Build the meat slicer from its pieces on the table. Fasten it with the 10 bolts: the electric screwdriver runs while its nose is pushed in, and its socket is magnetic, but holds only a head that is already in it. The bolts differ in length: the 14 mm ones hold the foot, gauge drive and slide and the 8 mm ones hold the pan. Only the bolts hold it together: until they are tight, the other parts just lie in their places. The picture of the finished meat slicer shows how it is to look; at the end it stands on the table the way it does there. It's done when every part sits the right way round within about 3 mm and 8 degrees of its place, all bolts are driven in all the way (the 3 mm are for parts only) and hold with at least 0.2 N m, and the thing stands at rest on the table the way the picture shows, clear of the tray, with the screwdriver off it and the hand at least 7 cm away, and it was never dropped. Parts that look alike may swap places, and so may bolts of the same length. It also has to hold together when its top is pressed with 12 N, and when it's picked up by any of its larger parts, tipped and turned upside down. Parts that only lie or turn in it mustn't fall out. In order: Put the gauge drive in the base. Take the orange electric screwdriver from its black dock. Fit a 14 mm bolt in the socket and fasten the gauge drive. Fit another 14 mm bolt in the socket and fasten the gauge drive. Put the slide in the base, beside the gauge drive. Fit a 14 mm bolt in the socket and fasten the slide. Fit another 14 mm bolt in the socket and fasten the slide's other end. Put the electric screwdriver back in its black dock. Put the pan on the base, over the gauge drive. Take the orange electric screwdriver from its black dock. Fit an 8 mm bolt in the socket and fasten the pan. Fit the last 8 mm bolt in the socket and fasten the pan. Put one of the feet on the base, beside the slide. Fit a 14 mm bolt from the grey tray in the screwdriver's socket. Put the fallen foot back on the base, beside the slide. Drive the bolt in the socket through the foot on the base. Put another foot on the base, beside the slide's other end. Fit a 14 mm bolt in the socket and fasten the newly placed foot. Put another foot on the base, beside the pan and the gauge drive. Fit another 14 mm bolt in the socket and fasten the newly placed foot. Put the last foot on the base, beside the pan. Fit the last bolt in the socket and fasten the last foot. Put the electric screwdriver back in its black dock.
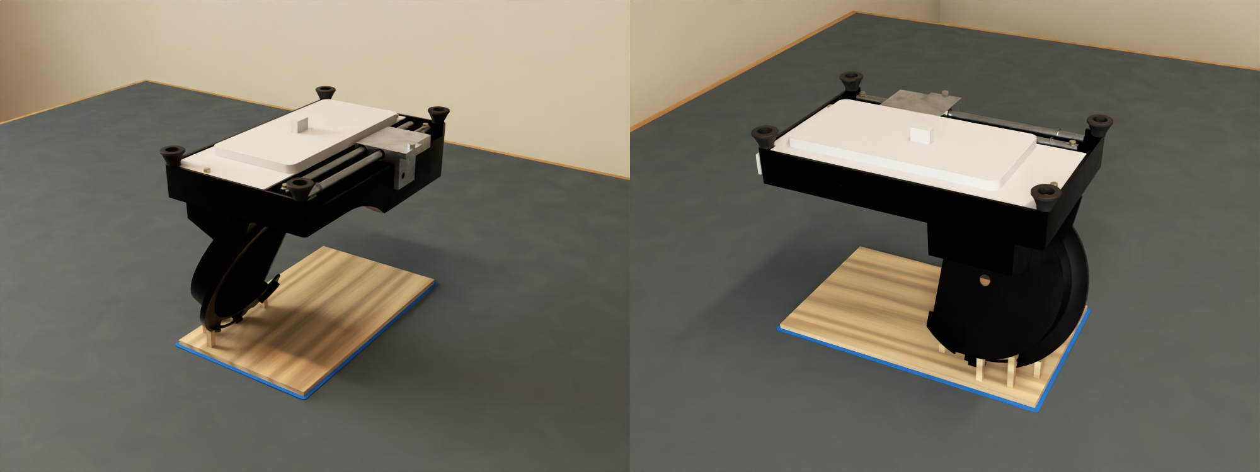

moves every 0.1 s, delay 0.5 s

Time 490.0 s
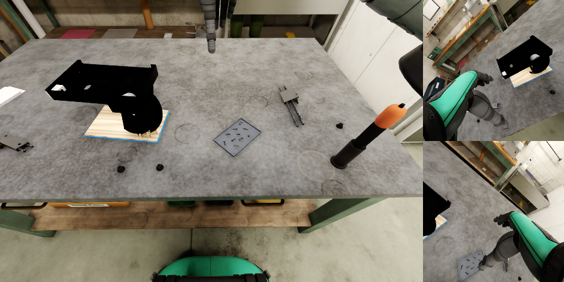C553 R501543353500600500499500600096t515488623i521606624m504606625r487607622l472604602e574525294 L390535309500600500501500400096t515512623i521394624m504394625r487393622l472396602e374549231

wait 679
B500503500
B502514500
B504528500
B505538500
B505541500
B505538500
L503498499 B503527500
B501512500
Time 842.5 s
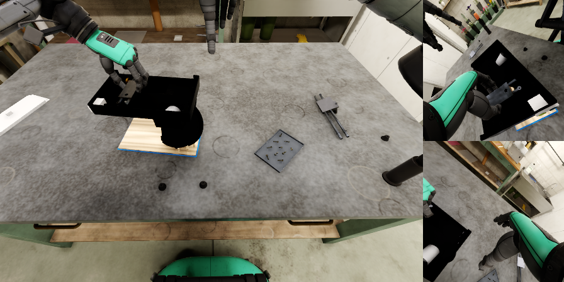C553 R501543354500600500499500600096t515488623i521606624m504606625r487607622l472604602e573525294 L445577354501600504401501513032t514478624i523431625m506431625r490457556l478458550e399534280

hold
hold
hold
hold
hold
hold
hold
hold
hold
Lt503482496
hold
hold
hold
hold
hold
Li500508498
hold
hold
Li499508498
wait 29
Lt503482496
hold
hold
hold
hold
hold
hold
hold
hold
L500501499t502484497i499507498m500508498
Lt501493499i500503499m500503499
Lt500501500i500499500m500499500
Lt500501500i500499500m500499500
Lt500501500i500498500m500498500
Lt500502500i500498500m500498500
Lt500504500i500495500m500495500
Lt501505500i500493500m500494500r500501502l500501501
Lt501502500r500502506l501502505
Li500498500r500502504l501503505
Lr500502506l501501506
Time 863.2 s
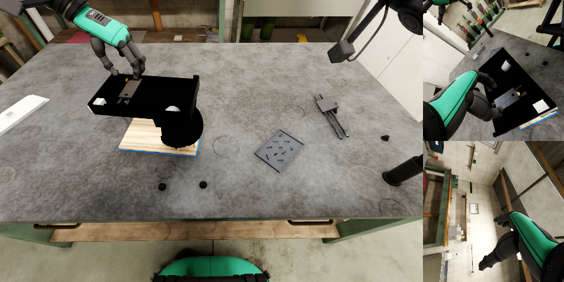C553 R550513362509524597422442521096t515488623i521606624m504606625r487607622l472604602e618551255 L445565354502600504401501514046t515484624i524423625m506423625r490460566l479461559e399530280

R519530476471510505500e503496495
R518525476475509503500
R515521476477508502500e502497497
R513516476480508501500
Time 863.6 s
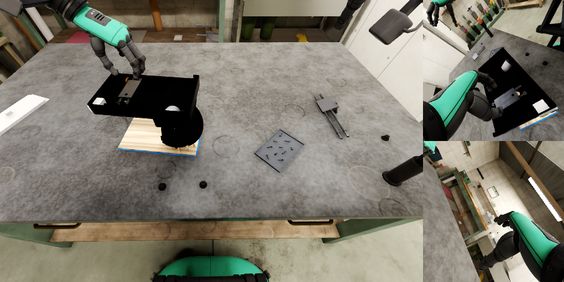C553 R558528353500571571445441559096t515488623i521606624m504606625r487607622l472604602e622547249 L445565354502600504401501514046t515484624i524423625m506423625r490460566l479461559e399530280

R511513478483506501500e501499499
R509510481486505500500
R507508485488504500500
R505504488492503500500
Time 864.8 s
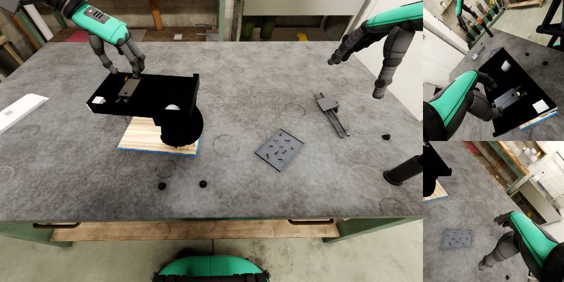C553 R572550326500600500474500596096t515488623i521606624m504606625r487607622l472604602e625541244 L445564354501600504401501513046t515484624i524423625m506423625r490460566l479461559e399529280

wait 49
L499498496500497500500e494496494
Re499502501 L498496492500492500500
L495493486500485500500
L494493479499478499500
L493489474499474499500
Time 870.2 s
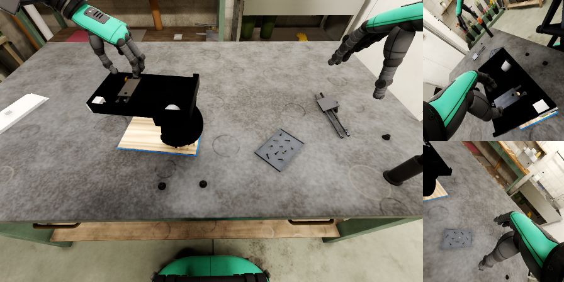C553 R572550326500600500473500596096t515488623i521606624m504606625r487607622l472604602e625541244 L445565354501600504401501513046t515484624i524423625m506423625r490460566l479461559e399529280

L493489470499472499500
L493489470499470499500
L492489470499470499500
L492488471499471499500
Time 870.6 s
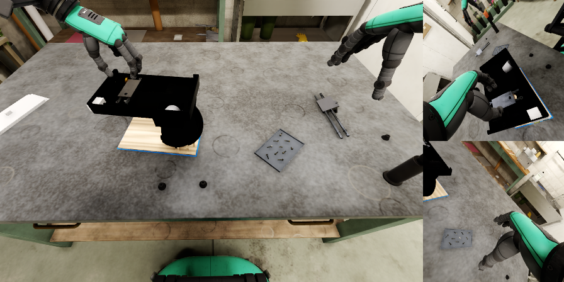C553 R572550326500600500473500596096t515488623i521606624m504606625r487607622l472604602e625542244 L443563349500600504400501497046t515484624i524423625m506423625r490460566l479461559e393529275

L493488472499471499500
L491488475498470500500
L488489480498470500500
L484490489499471499500
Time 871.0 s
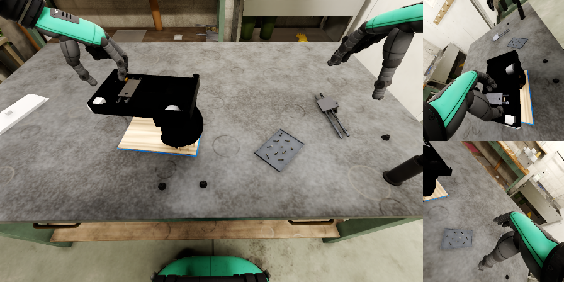C553 R572550326500600500473500596096t515488623i521606624m504606625r487607622l472604602e625542244 L440559337500600503411501455046t515484624i524423625m506423625r490460566l479461559e380528258

L480492498499473499500
L481493503499478500500
L485495503499485500500
L492497502499492500500
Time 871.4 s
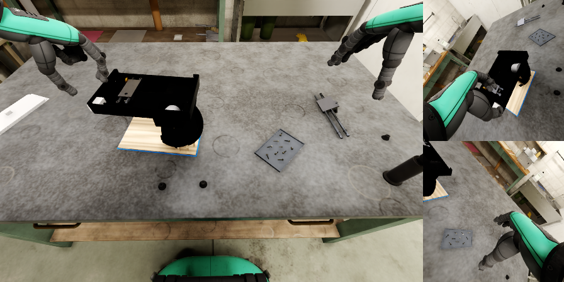C553 R572550326500600500473500596096t515488623i521606624m504606625r487607622l472604602e625542244 L436554326499600502438501421046t515484624i524423625m506423625r490460566l479461559e374528242

L497498501
hold
hold
hold
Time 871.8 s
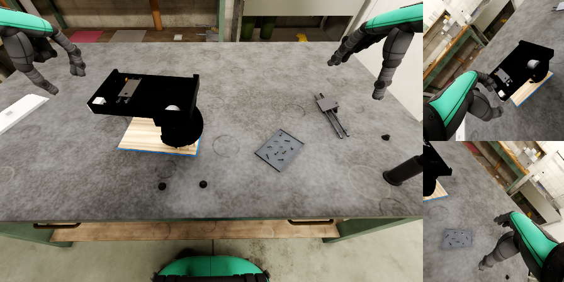C553 R572550326500600500473500596096t515488623i521606624m504606625r487607622l472604602e625542244 L428550325500600501471501404046t515484624i524423625m506423625r490460566l479461559e373528236

hold
hold
hold
hold
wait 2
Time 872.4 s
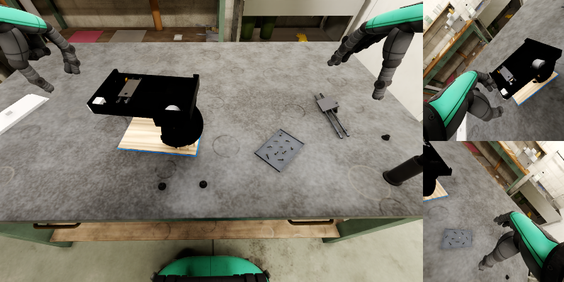C553 R572550326500600500473500596096t515488623i521606624m504606625r487607622l472604602e625542244 L427550325500600500475500403046t515484624i524423625m506423625r490460566l479461559e373527236

hold
B499498500
B498494500
B497488500
B496483500
B494479500
B493474500
B492469501
B491466501
B489462500
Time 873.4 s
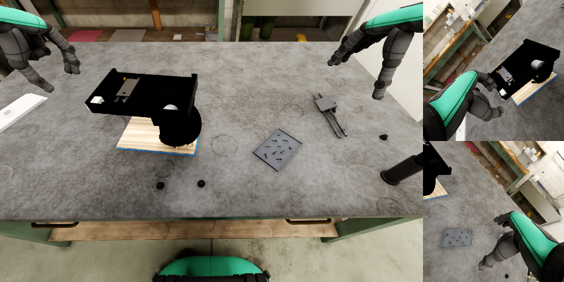C553 R572550326500600500473500596096t515488623i521606624m504606625r487607622l472604602e626542244 L427550325500600500475500403046t515484624i524423625m506423625r490460566l479461559e373527236

B488458500
B488454501
B487452500
B486449500
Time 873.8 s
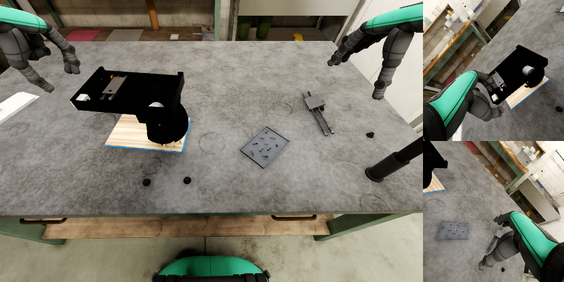C553 R572550326500600500473500596096t515488623i521606624m504606625r487607622l472604602e625542244 L427550325500600500475500403046t515484624i524423625m506423625r490460566l479461559e373527236

B486447500
B485446501
B485445501
B485444501
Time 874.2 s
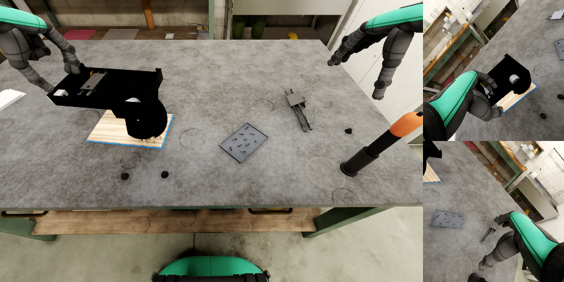C553 R572550326500600500473500596096t515488623i521606624m504606625r487607622l472604602e625542244 L427550325500600500475500403046t515484624i524423625m506423625r490460566l479461559e373527236

B484443500
B484444500
B485445501
B486446501
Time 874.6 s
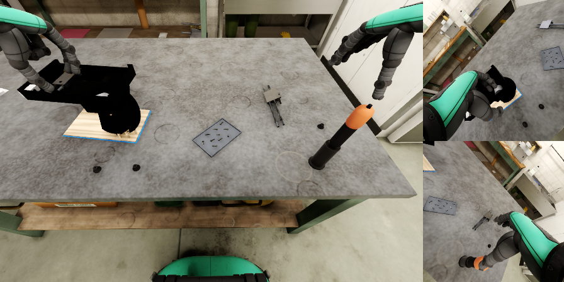C553 R572550326500600500473500596096t515488623i521606624m504606625r487607622l472604602e625542244 L427550325500600500475500403046t515484624i524423625m506423625r490460566l479461559e373527236

B486447500
B486449500
B486452501
B488455501
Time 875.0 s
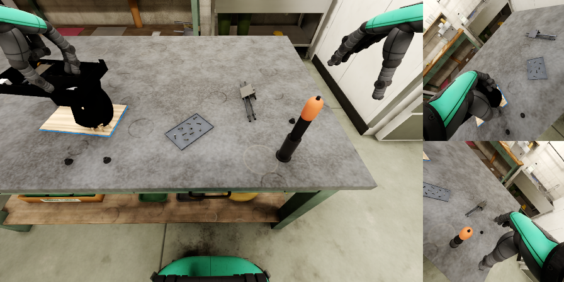C553 R572550326500600500473500596096t515488623i521606624m504606625r487607622l472604602e625542244 L427550325500600500475500403046t515484624i524423625m506423625r490460566l479461559e372527236

B489458500
B489461500
B490466500
B492470500
